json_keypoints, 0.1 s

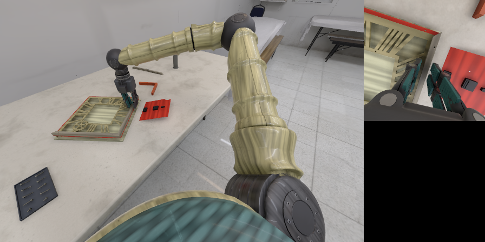R 756 -184 808, 0 -1 -100, -63 -78 1, 26. Base. Head -37 45. Camera 116 -49 1262, 57 -42 -71, -60 -80 0
{"arm": {"points": [755.9, -183.2, 928.5, 770.0, -166.4, 808.3, 741.4, -201.8, 808.6]}, "base": [0.0, 0.0, 0.000], "head": [-0.639, 0.784]}

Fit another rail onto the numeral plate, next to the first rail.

{"arm": {"points": [755.3, -183.2, 928.1, 769.8, -165.6, 808.0, 740.3, -202.2, 808.3]}}
